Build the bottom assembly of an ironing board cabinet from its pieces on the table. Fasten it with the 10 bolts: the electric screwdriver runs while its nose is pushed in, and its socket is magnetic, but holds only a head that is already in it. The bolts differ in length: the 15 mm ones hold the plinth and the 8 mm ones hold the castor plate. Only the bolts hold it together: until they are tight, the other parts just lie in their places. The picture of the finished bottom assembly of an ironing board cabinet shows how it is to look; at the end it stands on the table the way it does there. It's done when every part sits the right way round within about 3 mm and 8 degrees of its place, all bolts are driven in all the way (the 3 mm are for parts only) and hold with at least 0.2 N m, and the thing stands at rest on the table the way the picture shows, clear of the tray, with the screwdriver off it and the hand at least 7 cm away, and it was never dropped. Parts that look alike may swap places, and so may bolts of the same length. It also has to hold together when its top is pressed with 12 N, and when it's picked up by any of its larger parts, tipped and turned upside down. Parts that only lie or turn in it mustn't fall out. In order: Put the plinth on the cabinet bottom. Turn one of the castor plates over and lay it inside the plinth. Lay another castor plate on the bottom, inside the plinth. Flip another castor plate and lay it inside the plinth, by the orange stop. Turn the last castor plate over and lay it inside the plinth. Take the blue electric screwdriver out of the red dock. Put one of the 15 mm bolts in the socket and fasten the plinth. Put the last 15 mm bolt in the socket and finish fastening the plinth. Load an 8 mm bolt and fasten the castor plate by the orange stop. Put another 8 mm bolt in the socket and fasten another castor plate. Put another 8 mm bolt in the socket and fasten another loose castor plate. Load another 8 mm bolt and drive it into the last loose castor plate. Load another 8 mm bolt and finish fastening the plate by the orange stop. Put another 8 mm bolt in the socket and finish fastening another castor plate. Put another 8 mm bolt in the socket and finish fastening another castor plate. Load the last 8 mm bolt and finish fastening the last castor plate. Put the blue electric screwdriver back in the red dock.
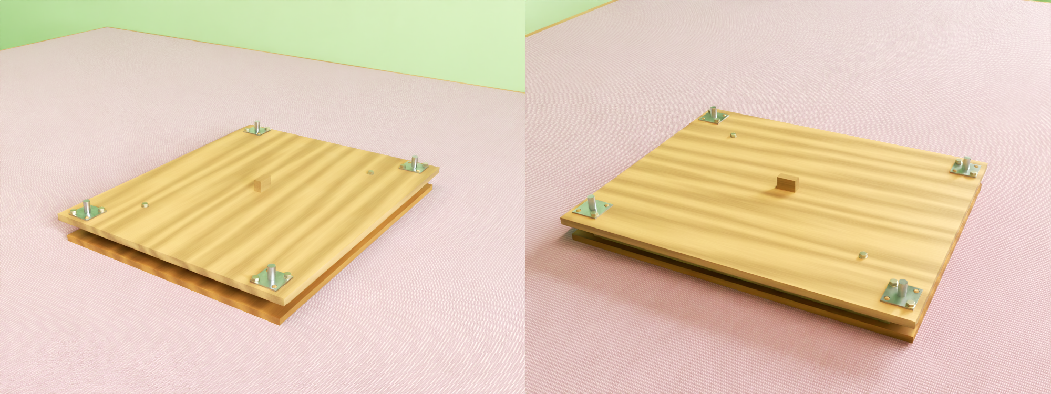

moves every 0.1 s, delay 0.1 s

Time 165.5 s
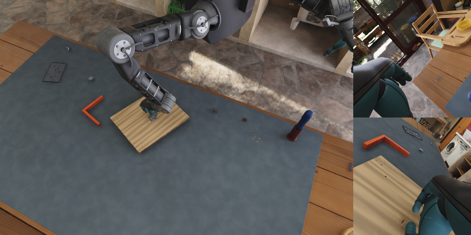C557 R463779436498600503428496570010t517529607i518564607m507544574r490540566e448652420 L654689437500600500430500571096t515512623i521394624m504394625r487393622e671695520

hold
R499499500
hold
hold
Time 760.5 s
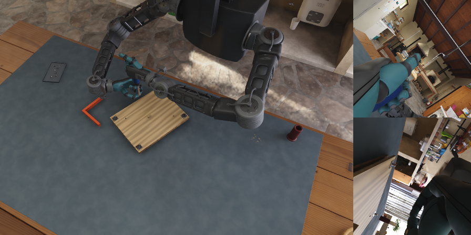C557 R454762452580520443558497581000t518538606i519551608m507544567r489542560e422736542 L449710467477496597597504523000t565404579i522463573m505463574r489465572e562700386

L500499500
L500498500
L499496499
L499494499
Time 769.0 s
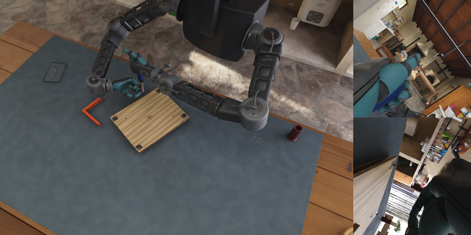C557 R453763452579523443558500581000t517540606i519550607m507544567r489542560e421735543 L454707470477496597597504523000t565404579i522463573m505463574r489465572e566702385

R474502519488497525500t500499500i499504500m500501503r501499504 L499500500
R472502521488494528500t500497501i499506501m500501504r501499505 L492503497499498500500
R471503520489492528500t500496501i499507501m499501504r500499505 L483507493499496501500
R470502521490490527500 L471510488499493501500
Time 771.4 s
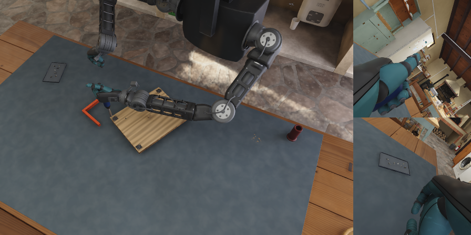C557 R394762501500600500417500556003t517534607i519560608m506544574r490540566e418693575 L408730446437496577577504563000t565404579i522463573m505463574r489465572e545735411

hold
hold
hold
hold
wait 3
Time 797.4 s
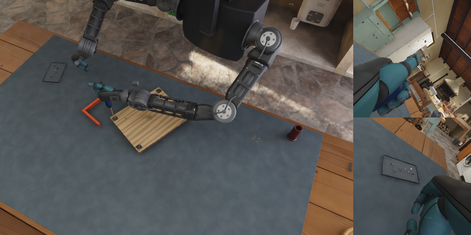C557 R369772502506600500418505557003t517534607i519560608m506544574r490540566e417699571 L410729448438495578578504562000t565404579i522464572m505464573r489466571e547736410

R454519505 L538477521500507500500
R453517505500501501500 L539477520500507500500
R452515505 L538477520500507500500
R452516507500500503500 L538477520500507500500
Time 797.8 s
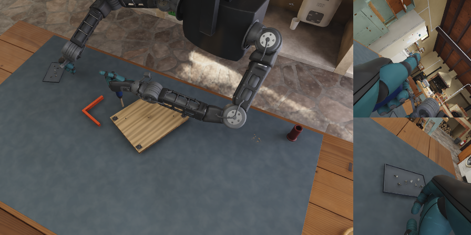C557 R350780505507600500419506558003t517534607i519560608m506544574r490540566e416708565 L426720456445494583583503555000t565404579i522464572m505464573r489466571e558740407

R453517508500499504500 L539478520500507500500
R457516508501498505500 L536479518499506500500
R462514506501498506500 L531482514499505500500
R471510504501498506500 L523487510
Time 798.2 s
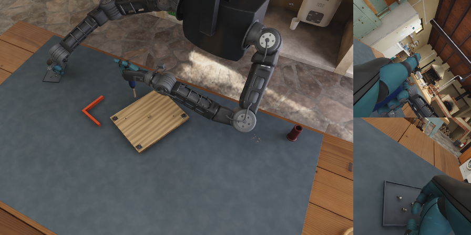C557 R331786508504600500418503557003t517534607i519560608m506544574r490540566e414715555 L442711464452494588588503548000t565404579i522464572m505464573r489466571e567742404

R481505502501499505500 L515492507499502500500
R490502501 L507496505
R496500500
L500499500500501500500
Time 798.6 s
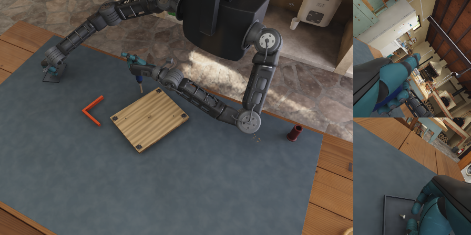C557 R322789509498600501417498556003t517534607i519560608m506544574r490540566e414718549 L449708468455495589589504545000t565404579i522464572m505464573r489466571e571742403

hold
hold
L500500500499500500500
hold
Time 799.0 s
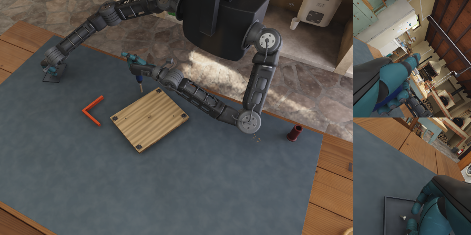C557 R322789509498600501417497556003t517534607i519560608m506544574r490540566e414718549 L449708468456494589589504544000t565404579i522464572m505464573r489466571e571742403

hold
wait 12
R496503497501503500500
R491507494501506500500
R492509493500506500500
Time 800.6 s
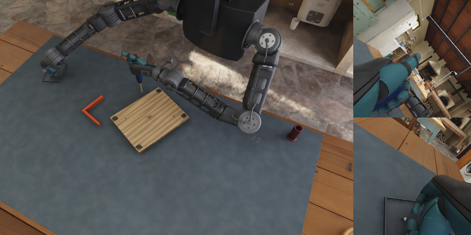C557 R320790509498600502419497558003t517534607i519560608m506544574r490540566e414719548 L449708468456494589589504544000t565404579i522464572m505464573r489466571e571742403

R495508496
R498506500
hold
hold
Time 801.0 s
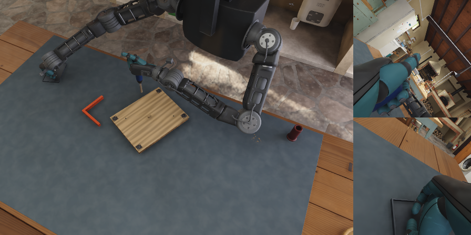C557 R319793507498600502421497561003t517534607i519560608m506544574r490540566e414721540 L449708468456494590589504544000t565404579i522464572m505464573r489466571e571742403

hold
hold
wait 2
R500501500
hold
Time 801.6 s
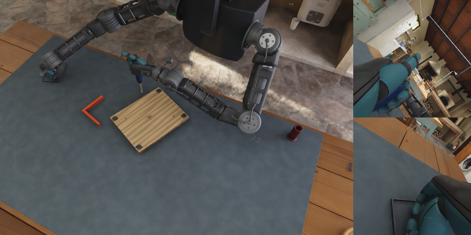C557 R319793507498600502421497561003t517534607i519560608m506544574r490540566e414721540 L449708468456494589589504544000t565404579i522464572m505464573r489466571e571742403

R500501500
R500501500
hold
hold
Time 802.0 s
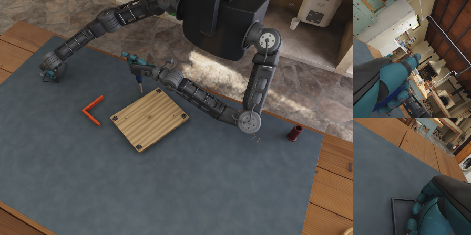C557 R319793507498600502421497561003t517534607i519560608m506544574r490540566e414721540 L449708468456494589589504544000t565404579i522464572m505464573r489466571e571742403

hold
hold
hold
Re498495500
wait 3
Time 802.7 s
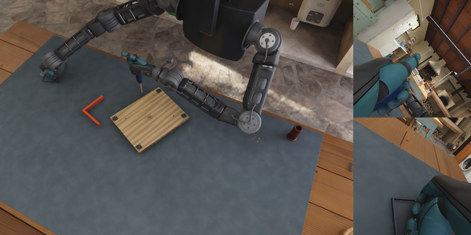C557 R319793507498600502421497561002t517534606i519560608m506544574r490540566e413720540 L449708468456494590589504544000t565404579i522464572m505464573r489466571e571742403

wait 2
R500501499
R501501499
hold
R501501500
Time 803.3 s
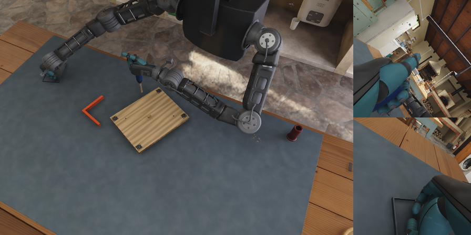C557 R319794507498600502421497561002t517534606i519560608m506544574r490540566e414720540 L449708468456494589589504544000t565404579i522464572m505464573r489466571e571742403

Rt500499500
Rt500505500i500495500
R501501500
Rt500504500i500495500
Ri500495500
hold
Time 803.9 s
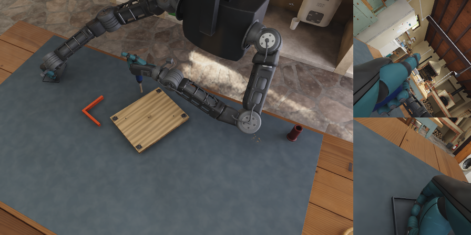C557 R319794507498600502421497562000t517539606i519555608m506544574r490540566e414720540 L449708468456494589589504544000t565404579i522464572m505464573r489466571e571742403

Rt500502500i500497500
Rt500501500i500500501
Rt500501499i500498499r500500499
Rm500500497r500500497
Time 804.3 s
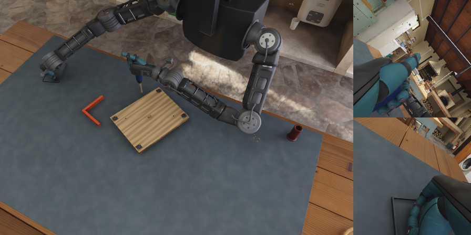C557 R319794507498600502421497562000t517540606i519553608m506544574r490540566e414720540 L449708468456494589589504544000t565404579i522464572m505464573r489466571e571742403

Rt501502499i501497499
Rm500500497r500500497
Rt500502499m500500497r500500497
Rm500500497r500501498
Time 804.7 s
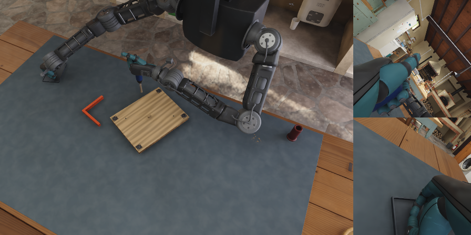C557 R319794507498600502421497562000t518539606i520552608m506544571r490540563e414720540 L449708468456494589589504544000t565404579i522464572m505464573r489466571e571742403

Rr500501498
hold
Rm500500499
hold
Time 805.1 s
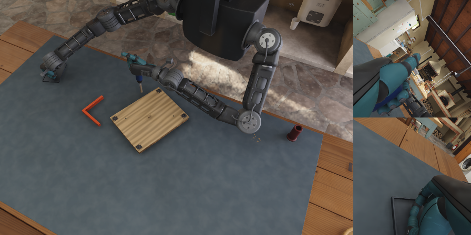C557 R319794507498600502421497562000t518539606i520552608m507544568r490541560e414720540 L449708468456494589589504544000t565404579i522464572m505464573r489466571e571742403

Re496490499
hold
R500501499
hold
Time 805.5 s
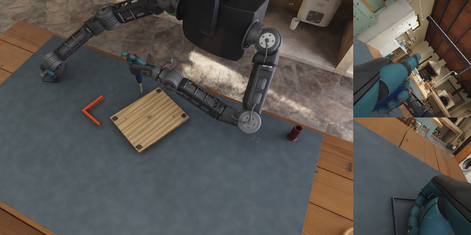C557 R319794507497600502421497562000t518539606i520552608m507544567r490541560e413717540 L449708468456494589589504544000t565404579i522464572m505464573r489466571e571741403

hold
R501499499
R501497500
R500494500
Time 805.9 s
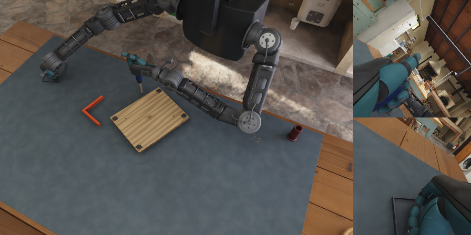C557 R319793507498600502421497561000t518539606i520552608m507544567r490541560e413717540 L449708468456494589589504544000t565404579i522464572m505464573r489466571e571742403

R499490501t501502499i500498498
R499488500
R499487500
R500491499
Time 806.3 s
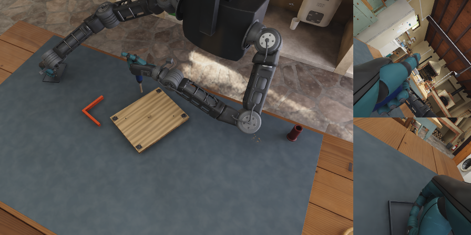C557 R319790507498600502421497561000t518539606i519552608m507544567r490541560e412716542 L449708468456494589589504544000t565404579i522464572m505464573r489466571e571741403

R500495500t500502499
hold
hold
hold
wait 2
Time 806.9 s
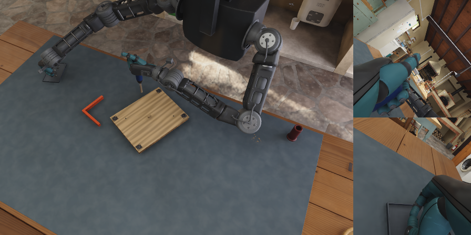C557 R319788507498600502421497561000t518539606i519552608m507544567r490541560e412715543 L449708468456494589589504544000t565404579i522464572m505464573r489466571e571741403

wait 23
R501500499500501500500
R509499495497502497500
R518499490494504493500
R526499488492507490500
R530499485491508487500
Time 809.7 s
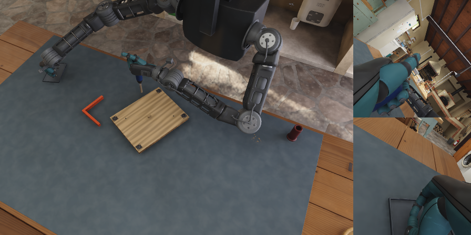C557 R323788505502600498423503564000t518539606i519552608m507544567r490541560e412714544 L449708468456494590589504544000t565404579i522464572m505464573r489466571e571741403

R534498484490508486500
R535497483490509486500
R537497482490509486500
R537498482490510486500
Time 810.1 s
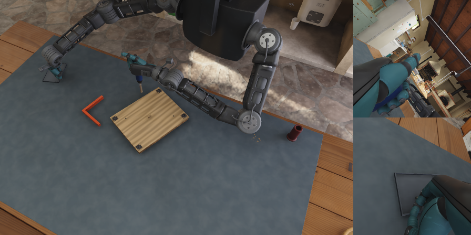C557 R337787498519597483434525570000t518539606i519552608m507544567r490541560e412713548 L449708468456494590589504544000t565404579i522464572m505464573r489466571e571741403

R538497481491510485500
R538497481492510485500
R539496480493510485500
R540496481493510485500
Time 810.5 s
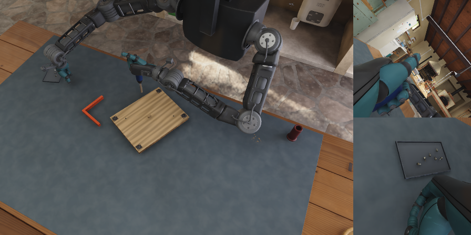C557 R353785489533588467451546574000t518539606i519552608m507544567r490541560e413713551 L449708468456494590589504544000t565404579i522464572m505464573r489466571e571741403

R540496481494510484500
R539497482495511484500
R539496482496511484500
R539496484497510484500
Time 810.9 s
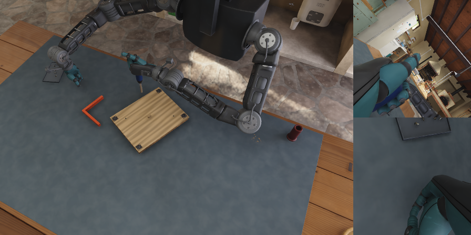C557 R370783481545577454474560575000t518539606i519552608m507544567r490541560e413714553 L449708468456494590589504544000t565404579i522464572m505464573r489466571e571741403

R538495484498510483500
R538495483499510483500
R537494483500510483500
R537494484501509483500
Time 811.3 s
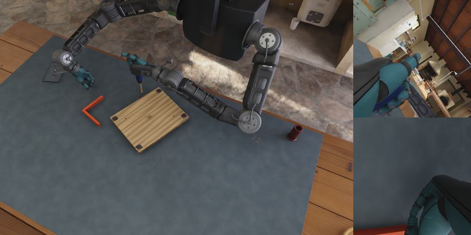C557 R387781474554564445500566575000t518539606i519552608m507544567r490541560e414716553 L449708468456494590589504544000t565404579i522464572m505464573r489466571e571741403

R537494484502509483500
R538493483503508483500t500502500
R538492484504507483500
R537492486505507483500i500497498
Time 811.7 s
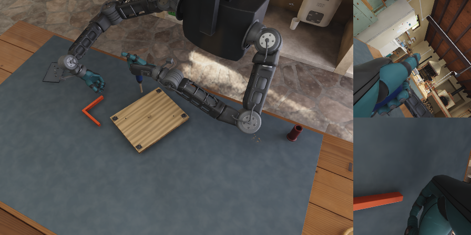C557 R403777467560552439525561576000t518539606i519552608m507544567r490541560e415719552 L449708468456494590589504544000t565404579i522464572m505464573r489466571e571741403

R537492487506506482500
R536492487506505482500
R535492487507504483500
R535492488508504483500
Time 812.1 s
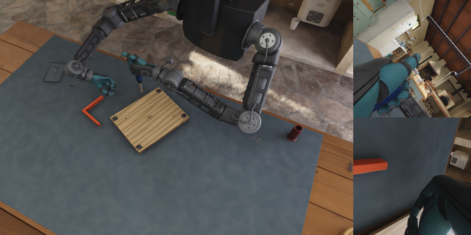C557 R418774461566541437545546577000t518540606i519552608m507544567r490541560e417724549 L449708468456494590589504544000t565404579i522464572m505464573r489466571e571741403

R535491488508503483500
R535491488509501483500
R534490488509500484500
R534491488509500484500
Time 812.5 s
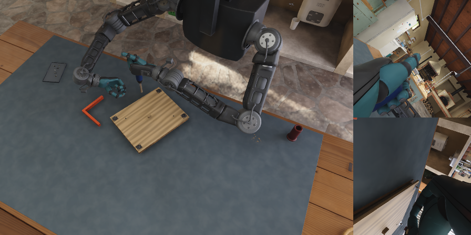C557 R433770456572532439557524579000t518540606i519552608m507544567r490541560e418729545 L449708468456494590589504544000t565404579i522464572m505464573r489466571e571741403

R532491490509499485500
R529491492508498486500
R523491495506499491500
R518492498503499495500
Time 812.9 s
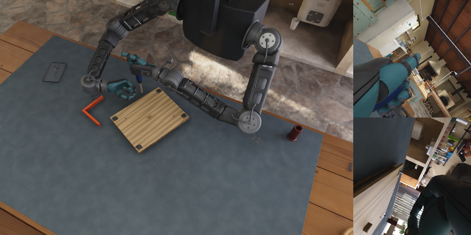C557 R447765452579524443558501581000t518540606i519552608m507544567r490541560e421734540 L449708468456494590589504544000t565404579i522464572m505464573r489466571e571741403

R513493501
R510494501
R505497501
hold
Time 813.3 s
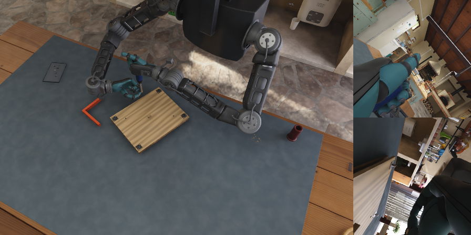C557 R453762451580522445557496582000t518540606i519552608m507544567r490541560e421734541 L449708468456494590589504544000t565404579i522464572m505464573r489466571e571741403

hold
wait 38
Rt499501499
hold
hold
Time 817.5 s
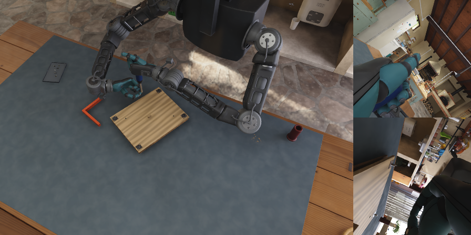C557 R453762451580522445557496582000t518540606i519552608m507544567r490541560e422734541 L449708468456494589589504544000t565404579i522464572m505464573r489466571e571741403

Rt500502499
hold
hold
hold
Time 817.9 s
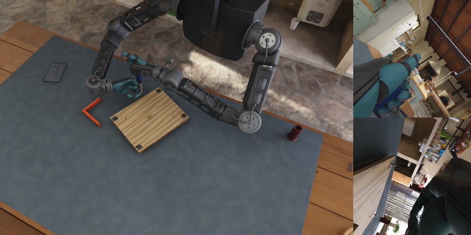C557 R453762451580522445557496582000t517539606i519552608m507544567r490541560e422734541 L449708468456494589589504544000t565404579i522464572m505464573r489466571e571741403

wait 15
L502499502499505500500
L504499504499510500500
L503498502499511500500
L502499499500509500500
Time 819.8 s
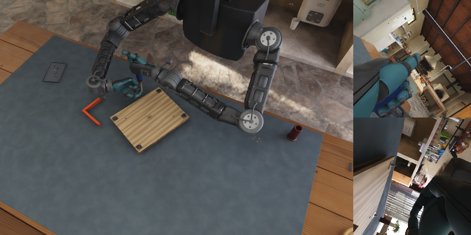C557 R453762452580522445557496582000t517539606i519552608m507544567r490541560e422734541 L450708469464494593593504536000t565404579i522464572m505464573r489466571e570732396

L501499497500507500500i500499495m500498494
L502500497499506499500
L501500498499506499500
L497501497499506499500
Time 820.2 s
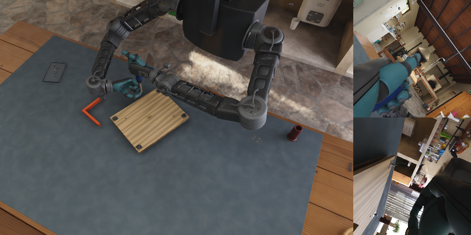C557 R453762451580522445557496582000t517539606i519552608m507544567r490541560e422734541 L452707469474494596596504527000t565404579i522464571m505464573r489466571e565701385

L494502496498505500500i500499495m501498494
L493501496498503500500
L495502496
R500499500
